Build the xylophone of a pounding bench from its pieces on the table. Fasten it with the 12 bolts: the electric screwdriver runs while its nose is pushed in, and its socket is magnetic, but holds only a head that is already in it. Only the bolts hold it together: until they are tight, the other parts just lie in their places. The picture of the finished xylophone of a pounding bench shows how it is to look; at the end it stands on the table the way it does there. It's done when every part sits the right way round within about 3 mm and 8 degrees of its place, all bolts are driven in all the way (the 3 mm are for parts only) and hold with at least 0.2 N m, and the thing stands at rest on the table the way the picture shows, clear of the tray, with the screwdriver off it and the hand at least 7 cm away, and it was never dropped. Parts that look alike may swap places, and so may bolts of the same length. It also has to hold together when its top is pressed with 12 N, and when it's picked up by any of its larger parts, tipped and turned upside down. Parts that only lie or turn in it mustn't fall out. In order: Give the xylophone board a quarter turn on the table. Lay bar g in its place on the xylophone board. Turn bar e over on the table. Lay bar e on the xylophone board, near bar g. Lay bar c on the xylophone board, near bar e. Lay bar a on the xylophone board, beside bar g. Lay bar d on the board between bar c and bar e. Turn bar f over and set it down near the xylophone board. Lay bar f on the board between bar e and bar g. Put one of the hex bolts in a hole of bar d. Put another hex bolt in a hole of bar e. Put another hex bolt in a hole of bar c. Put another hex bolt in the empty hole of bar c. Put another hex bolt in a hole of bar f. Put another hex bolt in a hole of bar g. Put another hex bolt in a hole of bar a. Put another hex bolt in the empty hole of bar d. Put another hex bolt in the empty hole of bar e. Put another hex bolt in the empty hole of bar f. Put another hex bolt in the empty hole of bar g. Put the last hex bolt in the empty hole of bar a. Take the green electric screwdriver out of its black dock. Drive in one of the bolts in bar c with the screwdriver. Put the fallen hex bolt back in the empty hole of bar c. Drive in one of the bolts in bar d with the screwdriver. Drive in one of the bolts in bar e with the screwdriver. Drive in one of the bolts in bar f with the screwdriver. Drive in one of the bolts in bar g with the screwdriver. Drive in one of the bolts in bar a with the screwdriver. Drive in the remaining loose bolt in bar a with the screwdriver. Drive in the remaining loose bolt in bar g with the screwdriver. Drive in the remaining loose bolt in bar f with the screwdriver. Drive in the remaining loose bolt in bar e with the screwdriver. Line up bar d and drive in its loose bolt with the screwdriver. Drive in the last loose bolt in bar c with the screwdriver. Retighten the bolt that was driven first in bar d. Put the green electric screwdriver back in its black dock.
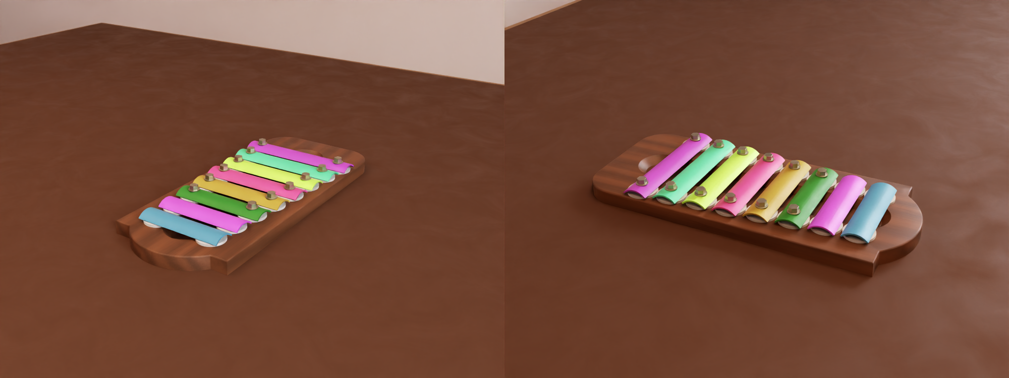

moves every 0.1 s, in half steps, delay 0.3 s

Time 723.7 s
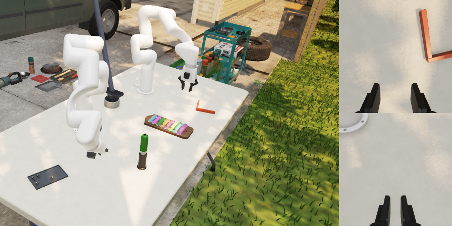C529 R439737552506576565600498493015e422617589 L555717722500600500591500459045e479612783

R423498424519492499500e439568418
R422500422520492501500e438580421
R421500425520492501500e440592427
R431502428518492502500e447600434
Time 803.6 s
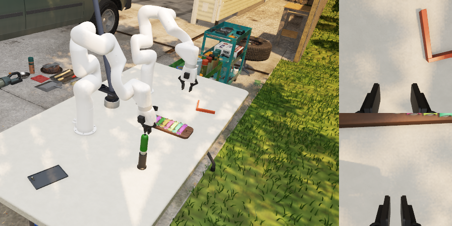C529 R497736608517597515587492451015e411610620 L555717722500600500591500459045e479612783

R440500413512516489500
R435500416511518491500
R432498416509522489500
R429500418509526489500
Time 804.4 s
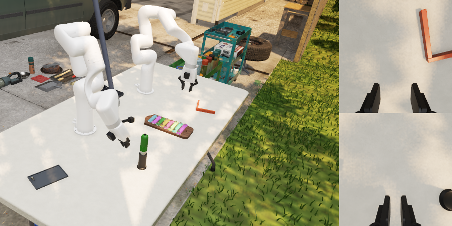C529 R471735571539589525572487432015e402610618 L555717722500600500591500459045e479612783

R418500427503538491500
R418500430503538491500
R418500430503540491500
R416502431503540491500
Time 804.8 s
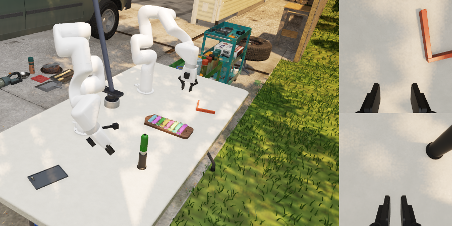C529 R454735555550585518553486416015e402610616 L555717722500600500591500459045e479612783

R415502437502538489500
R412500436500540486500
R406500438499542484500
R409502445499540484500
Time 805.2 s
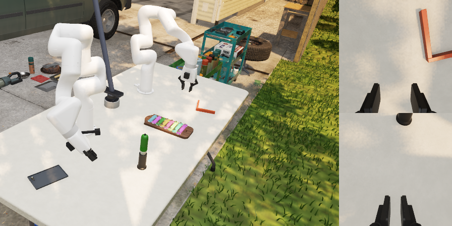C529 R436736540559580504526486404015e405610610 L555717722500600500591500459045e479612783

R404500449498542482500
R401500453496542479500
R398498455493542476500
R397498458492542474500
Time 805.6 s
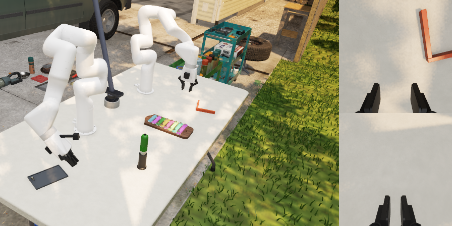C529 R416736527566574486495485401015e410612599 L555717722500600500591500459045e479612783

R397498458491542475500
R412500465490538478500
R424506472492532484500
R452518482493520490500
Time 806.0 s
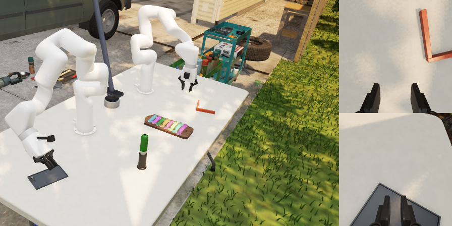C529 R395736518569561462463485408015e410618583 L555717722500600500591500459045e479612783

R479526490497510495500
R492530498
R496522501
R501514502
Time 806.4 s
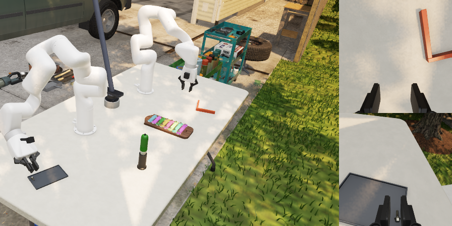C529 R379737512566551444443485419015e404625573 L555717722500600500591500459045e479612783

hold
hold
hold
hold
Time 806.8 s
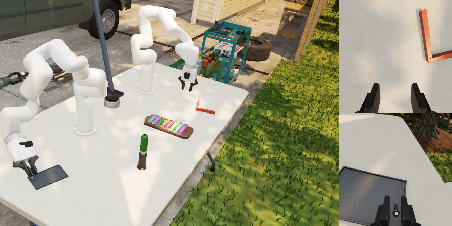C529 R378742512565550443441486420015e403629569 L555717722500600500591500459045e479612783

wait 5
R501502497
R501504497
R501506497
R499508498499500498500
R501510497
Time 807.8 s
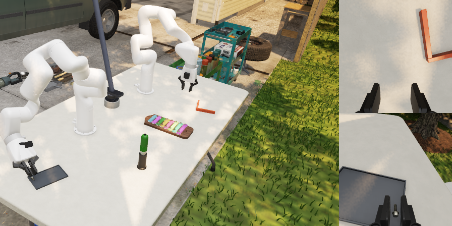C529 R378742511565550443441486421015e403629569 L555717722500600500591500459045e479612783

R500510500
R502508499
R500508500
hold
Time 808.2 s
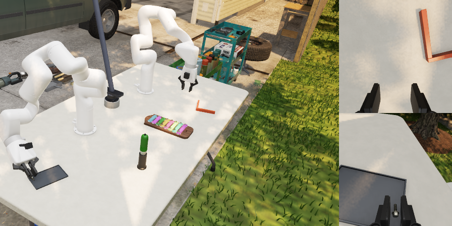C529 R378744511566549443441486420015e402630567 L555717722500600500591500459045e479612783

R498502501
R498500501500500500493
hold
R500500500
hold
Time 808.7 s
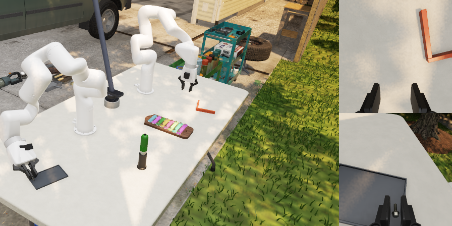C529 R378745511565549443441486420015e402631567 L555717722500600500591500459045e479612783

hold
hold
R500500500501500502496
hold
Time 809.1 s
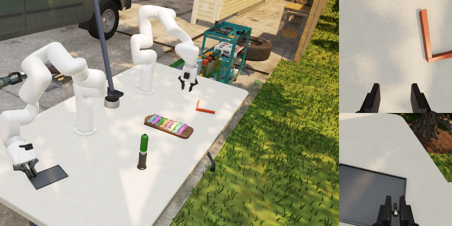C529 R378745511565549443441486421011e402631566 L555717722500600500591500459045e479612783

R500500500500500500500
hold
hold
hold
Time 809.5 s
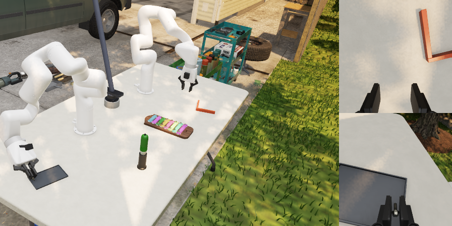C529 R378745511565550443441486420011e402631567 L555717722500600500591500459045e479612783

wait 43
R500488500
R501470502
R516462509504494507500
R539464522509486513500
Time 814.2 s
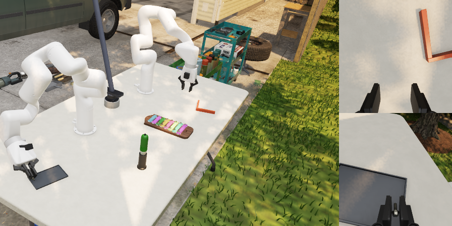C529 R378745511565550443441486420011e402631567 L555717722500600500591500459045e479612783

R565476536511476524500
R580490552515470533500
R596500558517464537500
R599502562518464538500
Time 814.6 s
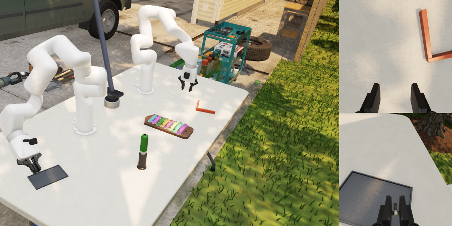C529 R383737514565556448447485417011e406624574 L555717722500600500591500459045e479612783

R596504561517466539500
R600502561514464543500
R596500558510466544500
R600496556505466544500
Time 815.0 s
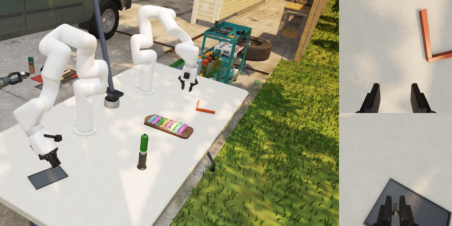C529 R403737526558576471473485405011e409613597 L555717722500600500591500459045e479612783

R596496558503468541500
R594496558504468538500
R590498563503468537500
R587498562500468533500
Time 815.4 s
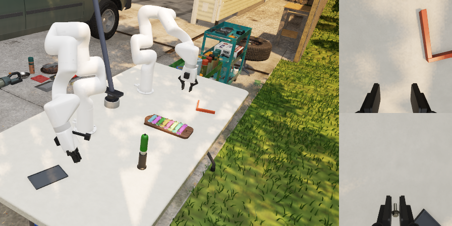C529 R423737538537592488501487401011e398611619 L555717722500600500591500459045e479612783

R587498567498466530500
R586500568499468524500
R586498572497466521500
R582496570497466517500e514500507
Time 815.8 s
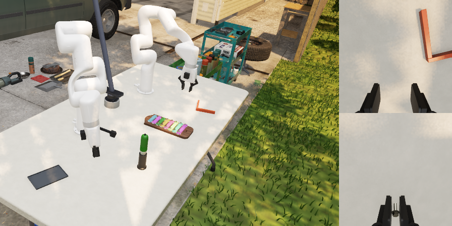C529 R442736551513599495526491404011e401611627 L555717722500600500591500459045e479612783

R583496575497464514500
R579496575499466510500
R581494578499464506500
R581494578499462503500
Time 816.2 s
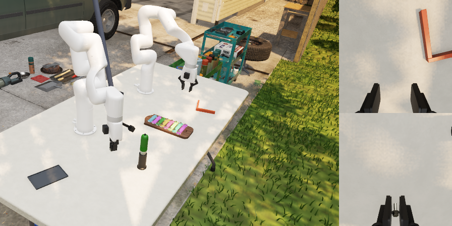C529 R460736566500600493550494414011e404611629 L555717722500600500591500459045e479612783

R577496581500464500500
R576496586500466500500
R571498589500468500500
R570498591500472500500
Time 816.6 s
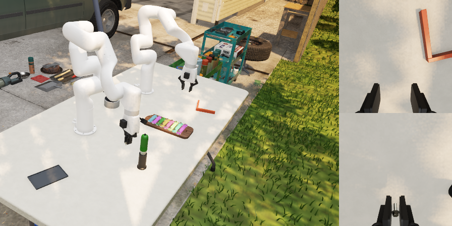C529 R477735583497600491571496430011e406610628 L555717722500600500591500459045e479612783

R566498593500476500500
R565496594502478499500
R556498595503484501500
R555498601502486499500
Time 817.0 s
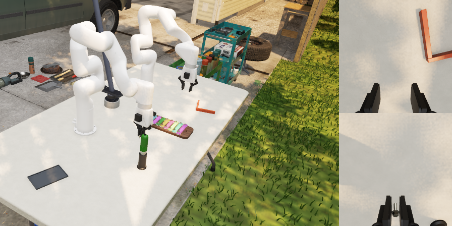C529 R492734602499600490585496447011e411610625 L555717722500600500591500459045e479612783

R549498602500490500500
R546496602500494500500
R541496605
R537498603502500499500
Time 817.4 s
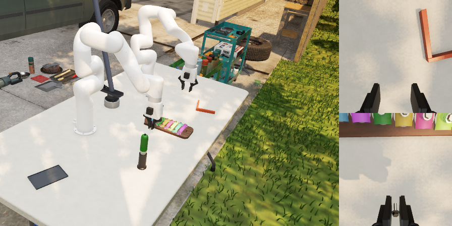C529 R504734622500600491591496458011e419610621 L555717722500600500591500459045e479612783

R535500604
R539500606
R535500599502500499500
R530502585e558526500
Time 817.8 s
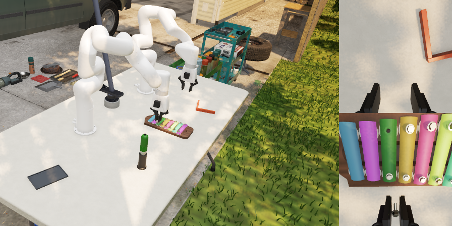C529 R513733644500600491591497459011e430613618 L555717722500600500591500459045e479612783

R522508562
R513518537
R506522516
R502522503
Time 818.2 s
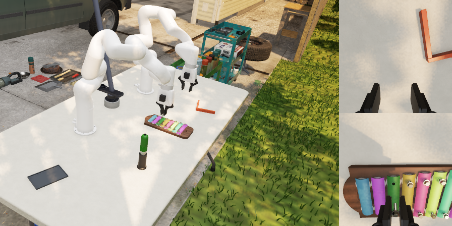C529 R520734664500600492591497459011e443618618 L555717722500600500591500459045e479612783

R501514502
R500508500
hold
hold
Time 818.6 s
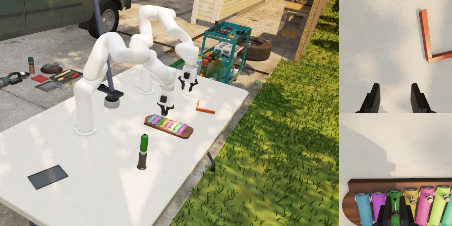C529 R521738667500600492591497459011e449621618 L555717722500600500591500459045e479612783

hold
R500500500500502500500
hold
hold
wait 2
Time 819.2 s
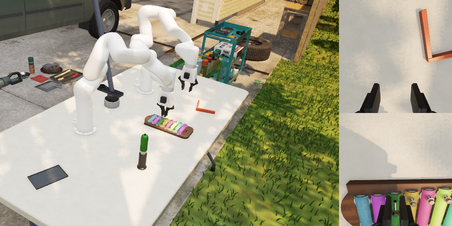C529 R521739667500600492591496458011e449621618 L555717722500600500591500459045e479612783

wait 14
R501504502497500499500
R501506502
R499506503
R500504500
hold
hold
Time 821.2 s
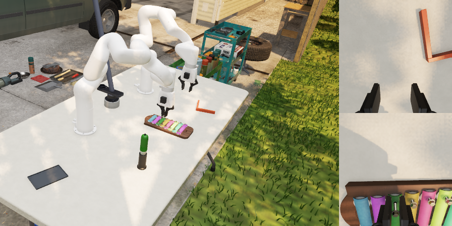C529 R521739667501600491591496458011e450622618 L555717722500600500591500459045e479612783

R499502498
hold
hold
hold
hold
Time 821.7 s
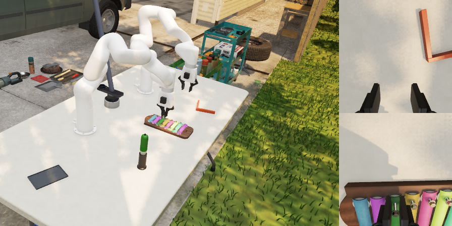C529 R521740667501600491591496458011e450622618 L555717722500600500591500459045e479612783

hold
R500502500498500501500
R500502500497500502500
R501504502495500503500
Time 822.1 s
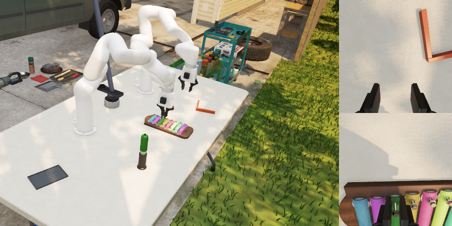C529 R521740667501600491591496458011e450622618 L555717722500600500591500459045e479612783

R501504502494500502500
R501504502492500503500
R501504502491500504500
R499506503489500505500
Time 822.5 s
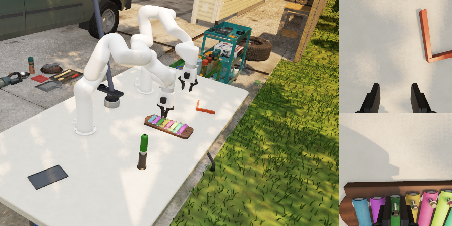C529 R521740667499599489591496458011e451622619 L555717722500600500591500459045e479612783

R499504503491500504500
R499504503
hold
hold
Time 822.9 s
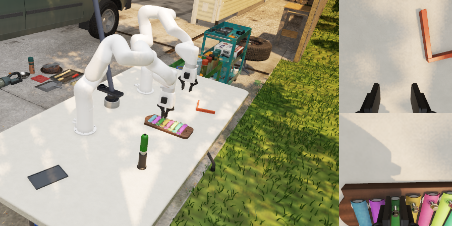C529 R521742668496598483591496459011e454624621 L555717722500600500591500459045e479612783

hold
hold
hold
hold
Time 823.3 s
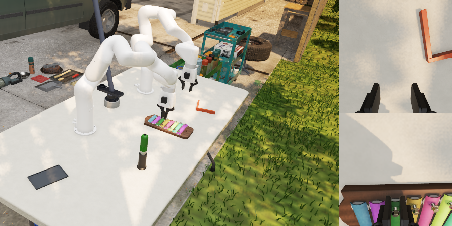C529 R521742668496598481591496459011e455625622 L555717722500600500591500459045e479612783

R500500500500500500514
R500500500500500500504
R500496500
R500488500
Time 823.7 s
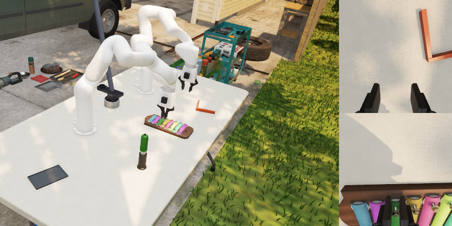C529 R521742668496598481591496459011e455625622 L555717722500600500591500459045e479612783

R502478499
R502476499
R501480502
R499488503
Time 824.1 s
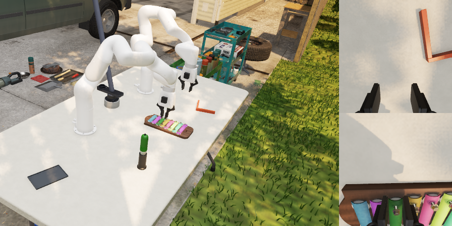C529 R521741668496598481591496459015e454625622 L555717722500600500591500459045e479612783

hold
hold
hold
hold
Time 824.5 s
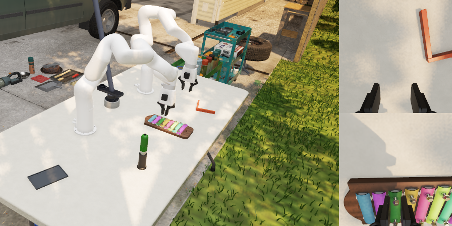C529 R521737668496598481591496459015e453623621 L555717722500600500591500459045e479612783

hold
hold
hold
hold
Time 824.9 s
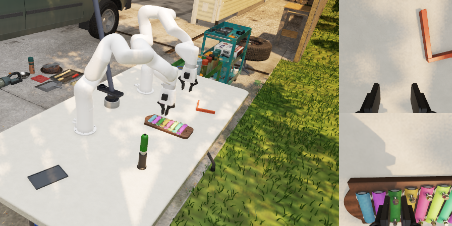C529 R521737668496598481591496459015e453623621 L555717722500600500591500459045e479612783

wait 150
R498496489502500499504 L496502493502506499503
R495490474 L486504483507516496500
R491480453502500499505 L473508467513530491494
R485472438503500501500 L465512454520544487500
R485464419504500499503 L454516442522556483485
R481462410504500499500 L452516436522560478500
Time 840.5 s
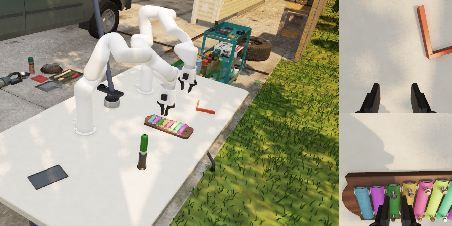C529 R520736664496598481591496459017e451622621 L553717720502600503588499452046e479612782

R479458403504500499504 L449518431519562475486
R480458405506500501500 L450518432517562475500
R482458404506502501504 L447516432514562474496
R482456401504502499500 L446514430511564469500
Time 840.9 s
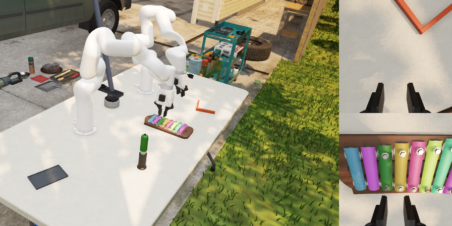C529 R517728647497599484591496459025e437615618 L544720707519597514561500421030e481611777

R481458402504500499503 L449514431506562470496
R481458402504500499500 L448516429503562469500
R480460405504500499504 L451514429499562469495
R482458404504500499500 L447516427495564467500
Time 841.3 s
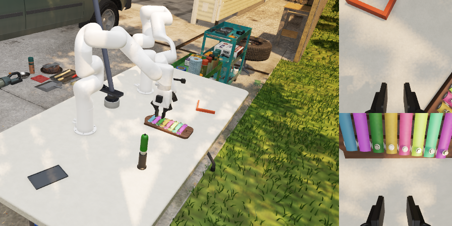C529 R513719627498599488591497459034e422611621 L533724693545589509519500402022e481610771

R481458407504500499503 L450514428492562469496
R481456402 L446516426489564469500
R482458404503502501504 L451512429484560472500
R482458401506502501500 L450516432483558475500
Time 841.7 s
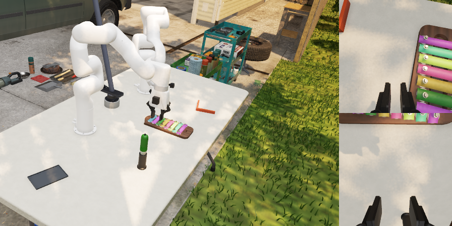C529 R508710607499600491591498459042e412610624 L522727678562577484474500403012e482610764

R482458404504500499503 L462520443485546481500
R481458402504500499500 L474530464491530489500
R482458404504500499504 L492534484494512494503
R481458402 L498532494496504498503
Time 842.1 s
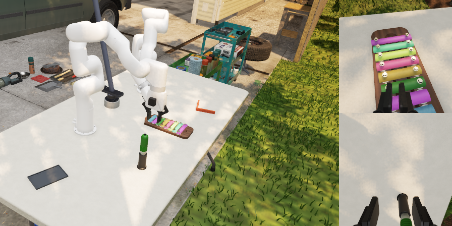C529 R504701586499600494591498458050e409610625 L511731663561561450436500423009e484611755

R481460410504500499504 L502522499498500501503
R481460410 L503510501498500501494
R483478420504500499500
R490506445
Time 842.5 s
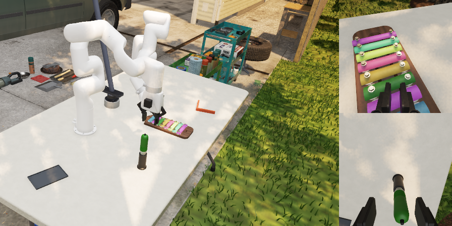C529 R500692566500600497591498459058e410610622 L509738660558557442429500429012e487613745

R491532465
R498536487
R501526497500500500504
R500514500
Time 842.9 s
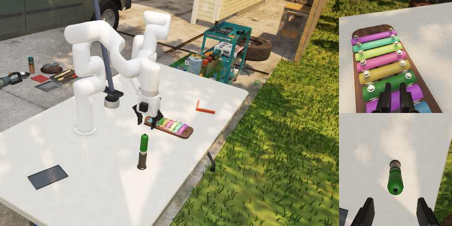C529 R497690551500600500591500458061e413610617 L509738660558557442429499429012e488613743

hold
hold
R501500502500500500497
hold
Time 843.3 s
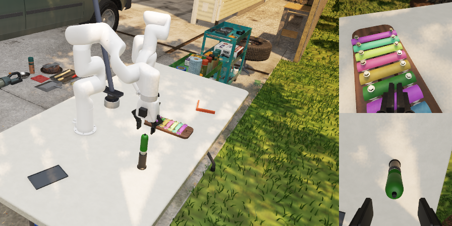C529 R497694550500600500591500458065e415610615 L509738660558557442430499429003e488613743

hold
R500500500500500500507
hold
hold
hold
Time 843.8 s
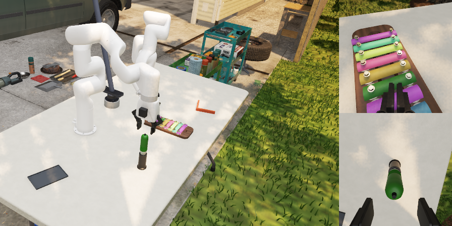C529 R497695550500600500591500458061e415610615 L509738660558557442430499429003e488613743

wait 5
R500504500
R498518501
R497532502
R497544502
R498550501
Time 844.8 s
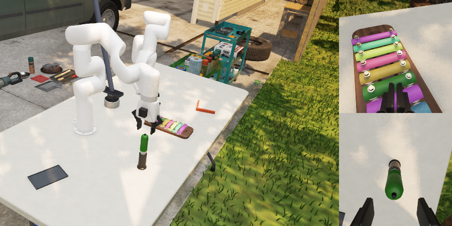C529 R497695550500600500591500458062e415610615 L509738660558557442430499429003e488613743

R500558500
R501556502
R501546502
R500532500
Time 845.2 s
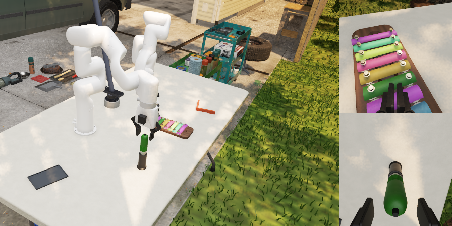C529 R496705551500600500591500458062e416610614 L509738660558557442430499429003e488613743

R500516500
hold
hold
R500500500500500500460
